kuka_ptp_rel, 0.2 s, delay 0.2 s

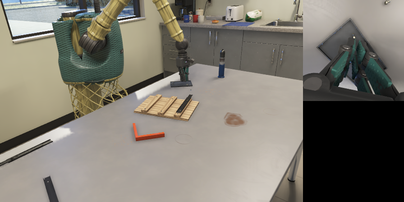R joints 141 -6 6 115 -10 -22 -120, 683 -154 806, 7 -7 -100, -69 -73 0, 7. Torso joints 529. Base. Camera 831 -1717 1374, -22 88 -42, 98 21 -6

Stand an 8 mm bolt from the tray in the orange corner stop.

PTP_REL {A1 1.91, A2 -1.59, A3 -4.01, A4 3.59, A5 -1.80, A6 4.73, A7 0.82}
GRIP(5.9)
